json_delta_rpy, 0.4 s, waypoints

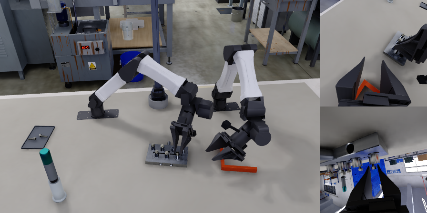R 399 46 48, 77 -39 -51, 46 89 1, 21. L 467 160 90, 21 -74 -64, -96 -27 -1, 45. Camera 1211 -80 847, -81 6 -58, 8 100 -1

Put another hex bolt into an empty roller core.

{"right": {"position": {"x": 0.9, "y": 0.7, "z": 2.7}, "rotation": {"roll": 0.3, "pitch": -0.2, "yaw": 0.0}}, "left": {"rotation": {"roll": 0.1, "pitch": 0.0, "yaw": 0.0}}}
